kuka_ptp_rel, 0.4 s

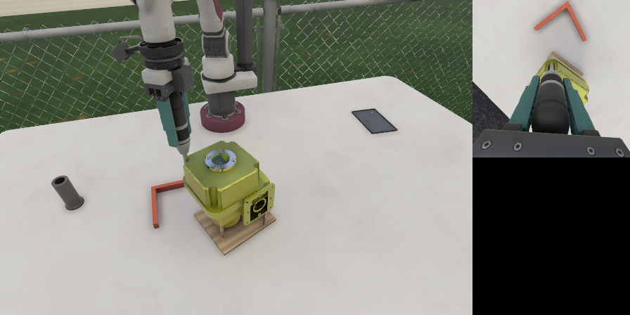R joints 19 27 78 -25 87 -99, 426 -150 260, 4 -1 -100, -81 59 -4, 36. Camera 866 -125 561, -74 15 -65, 22 97 -4

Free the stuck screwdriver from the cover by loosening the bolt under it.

GRIP(0.3)
